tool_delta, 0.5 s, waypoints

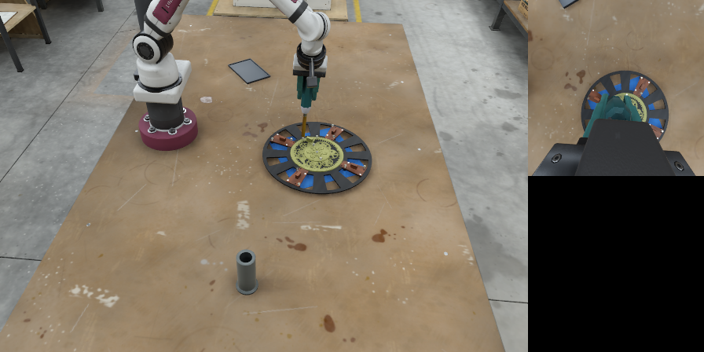R 118 640 990, 3 94 34, 99 1 -12, 28. Camera 1563, 0 69 72, 100 0 0

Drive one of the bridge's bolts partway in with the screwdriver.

R498500502500500500472
